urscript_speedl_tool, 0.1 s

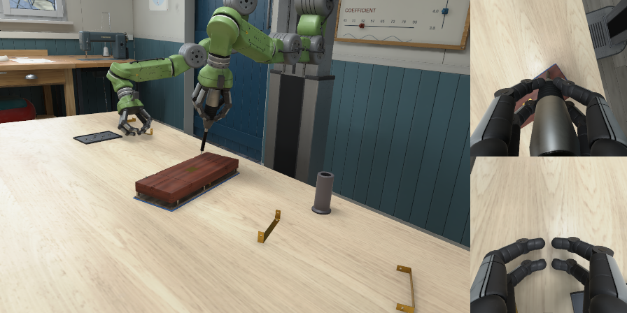R -341 398 1394, 38 81 -45, -76 0 -65, 8, tips 18 -12 130, 18 12 131, -18 12 131, -18 -12 131. L -64 245 1095, -15 96 22, 92 5 38, 11, tips 20 14 144, 18 -13 143, -18 -11 144, -18 15 144. Base. Camera 423, 1 32 95, 100 -5 0

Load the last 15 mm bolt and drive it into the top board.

speedl(in_tool([0.000, 0.000, 0.000, 0.00, 0.00, 0.00]), a=5) # right
rq_move(238) # right
set_thumb([0.000, 0.000, 0.000]) # right
set_index([0.000, 0.000, 0.000]) # right
set_middle([0.000, 0.000, 0.000]) # right
set_ring([0.000, 0.000, 0.000]) # right
speedl(in_tool([-0.008, 0.005, -0.002, 0.00, 0.00, 0.00]), a=5) # left
rq_move(255) # left
set_thumb([0.000, 0.000, 0.000]) # left
set_index([0.000, 0.000, 0.000]) # left
set_middle([0.000, 0.000, 0.000]) # left
set_ring([0.000, 0.000, 0.000]) # left
set_base([0.000, 0.000, 0.00])
